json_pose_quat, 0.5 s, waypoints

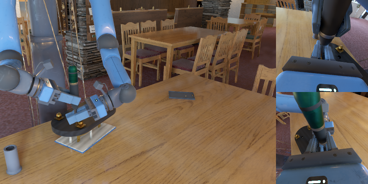R 528 -109 216, 11 88 -46, 99 -14 -4, 30. L 521 -126 139, -20 -93 -30, -98 20 4, 14. Base. Camera 1291 -403 573, -74 55 -38, 58 81 3
{"right": {"position": [0.528, -0.109, 0.216], "rotation": [0.353, -0.652, -0.553, -0.381], "gripper": 0.030}, "left": {"position": [0.521, -0.126, 0.139], "rotation": [0.467, 0.518, -0.619, 0.362], "gripper": 0.014}, "base": [0.000, 0.000, 0.000]}

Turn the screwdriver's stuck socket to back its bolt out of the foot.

{"right": {"rotation": [0.351, -0.652, -0.553, -0.382], "gripper": 0.000}, "left": {"position": [0.521, -0.127, 0.140], "rotation": [0.465, 0.516, -0.620, 0.364], "gripper": 0.000}}
